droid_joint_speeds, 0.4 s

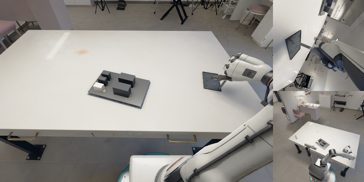R joints 58 16 110 57 93 129, 587 -341 146, 94 -21 -28, 23 97 2, 0, tips 93 135 113, 31 46 98, 8 46 82, -17 47 79, -41 59 64. Torso joints 290. Base. Head 0 50. Camera 18 155 592, 64 0 -77, 0 -100 0

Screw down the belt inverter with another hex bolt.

[0.01, -0.01, 0.03, 0.03, -0.02, 0.00, 1.00, 0.000, 0.000, 0.000, 0.000, 0.000, 0.000, 0.000, 0.000, 0.000, 0.000, 0.000, 0.000, 0.000, 0.000, 0.000, 0.000, 0.000, 0.000, 0.000, 0.00, 0.00]
